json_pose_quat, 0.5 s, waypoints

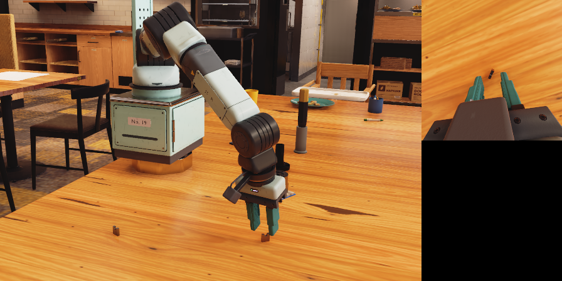R 456 -387 43, 5 25 -97, 98 -19 0, 34. Camera 705 -1314 498, -36 89 -27, 93 38 1
{"arm": {"position": [0.456, -0.387, 0.043], "rotation": [0.081, -0.766, -0.630, -0.100], "gripper": 0.034}}

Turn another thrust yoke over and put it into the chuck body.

{"arm": {"position": [0.453, -0.386, 0.040], "rotation": [0.087, -0.829, -0.535, -0.136], "gripper": 0.031}}
